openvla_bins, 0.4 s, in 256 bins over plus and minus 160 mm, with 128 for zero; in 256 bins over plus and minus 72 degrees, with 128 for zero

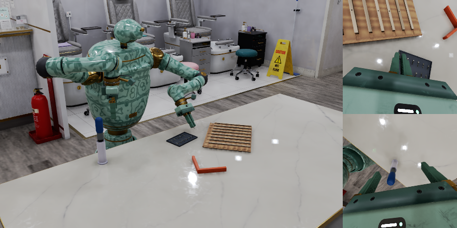R -246 -14 1459, 0 93 38, 12 38 -92, 110. L 116 61 1851, 45 88 -15, -61 17 -77, 6. Base. Camera 816, 0 -93 -38

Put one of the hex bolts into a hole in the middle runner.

128 128 128 128 128 128 255 187 127 123 97 65 153 1 128 128 128
